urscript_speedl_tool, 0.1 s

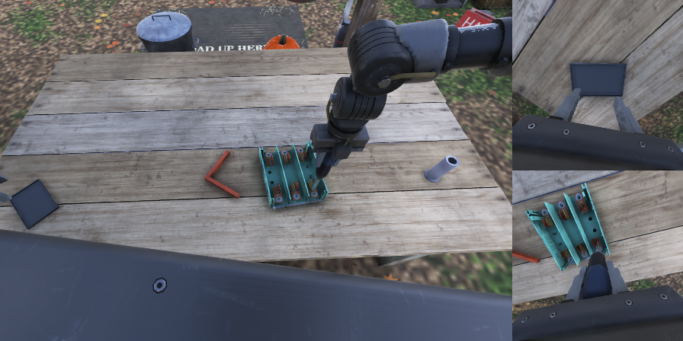R 180 503 316, 0 100 0, 100 0 3, 33. L -709 586 279, 0 100 0, 58 0 -82, 60. Base. Head 7 60. Camera 696, 0 87 50, 100 0 0

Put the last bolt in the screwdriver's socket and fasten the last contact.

speedl(in_tool([0.000, 0.000, 0.000, 0.00, 0.00, 0.00]), a=5) # right
rq_move(255) # right
speedl(in_tool([0.000, 0.000, 0.000, 0.00, 0.00, 0.00]), a=5) # left
rq_move(115) # left
set_base([0.000, 0.000, 0.00])
set_head([0.00, 0.00])
